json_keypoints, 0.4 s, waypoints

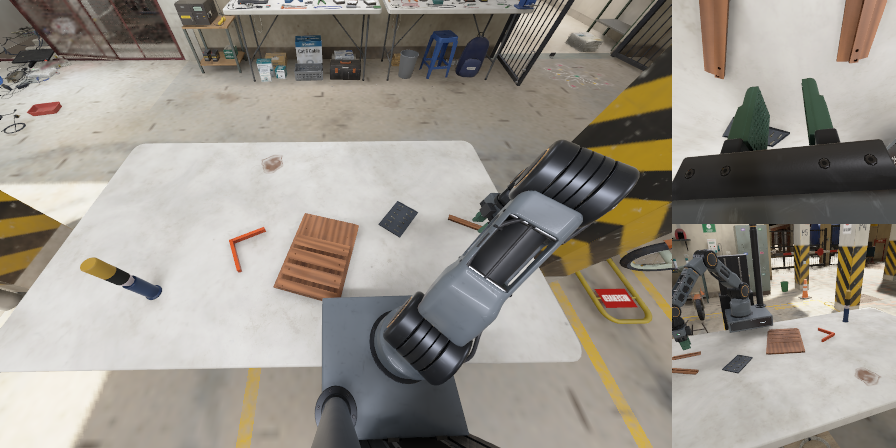R 406 -335 111, -1 13 -99, -100 -3 1, 33. Base. Camera 12 164 733, 55 -2 -84, -3 -100 0
{"arm": {"points": [407.2, -350.0, 229.9, 432.6, -333.7, 110.7, 379.2, -335.5, 111.1]}, "base": [0.0, 0.0, 0.000]}

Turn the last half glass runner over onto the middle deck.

{"arm": {"points": [389.7, -366.8, 229.9, 415.8, -352.5, 110.6, 362.3, -352.2, 110.9]}, "base": [0.6, 0.0, 0.005]}
